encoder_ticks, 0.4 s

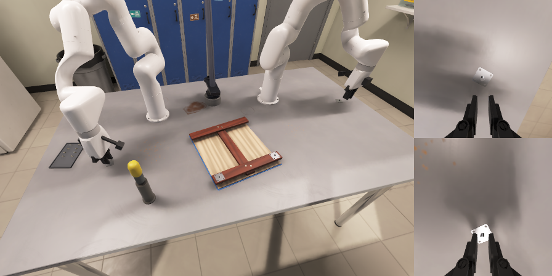R joints 59 -17 -101 149 -33 32 -85, 349 -551 42, 0 0 -100, 95 -31 0, 18. L joints -33 12 -37 135 13 36 112, 205 740 63, 0 0 -100, -21 98 0, 18. Camera 940 -231 658, -69 14 -71, 22 98 -2
2718,1855,904,3747,1668,2413,1080,18,1671,2189,1628,3587,2201,2453,3325,18

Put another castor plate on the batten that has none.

2738,1852,882,3746,1659,2408,1085,17,1672,2181,1624,3593,2193,2454,3326,18
